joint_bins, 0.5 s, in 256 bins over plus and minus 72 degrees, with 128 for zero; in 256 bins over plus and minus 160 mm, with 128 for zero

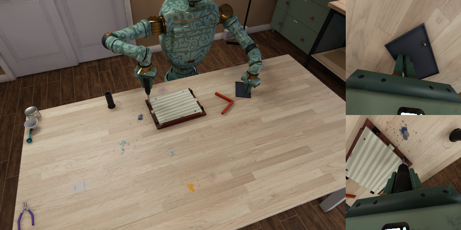R joints 109 75 -87 110 -127 120 25, 467 -398 166, 1 -1 -100, -51 -86 0, 33. L joints 59 30 -39 91 105 -142 -158, 560 234 15, 0 0 -100, -94 -35 0, 6. Torso joints 209. Base. Camera 1466 -570 1030, -64 20 -74, 32 95 -1

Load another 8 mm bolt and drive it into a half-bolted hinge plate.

127 128 128 128 128 126 129 0 126 128 127 132 129 127 132 0 131 128 128 128
